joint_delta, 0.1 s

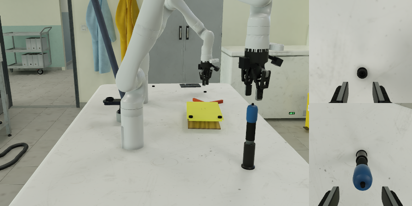R joints -30 24 -8 82 3 74 38, 488 -522 1037, 0 0 -100, 28 -96 0, 59. L joints -43 43 -23 94 22 47 51, 492 570 833, 0 0 -100, -64 -77 0, 34. Camera 166 -1569 1303, -1 96 -28, 100 1 -1

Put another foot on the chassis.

L501502501501501497499500
